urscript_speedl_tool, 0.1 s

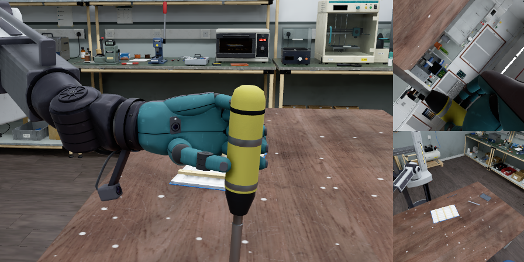R 44 144 424, 48 0 -88, 88 -1 48, 29, tips 16 25 121, 22 69 123, 5 70 123, -12 70 120, -28 66 107. Base. Camera 1165, 0 26 97, 100 0 0

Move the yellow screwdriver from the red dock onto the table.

speedl(in_tool([0.000, 0.000, 0.000, 0.00, 0.00, 0.00]), a=5)
rq_move(215)
set_thumb([0.000, 0.000, 0.000])
set_index([0.000, 0.000, 0.000])
set_middle([0.000, 0.000, 0.000])
set_ring([0.000, 0.000, 0.000])
set_little([0.000, 0.000, 0.000])
set_base([0.000, 0.000, 0.00])
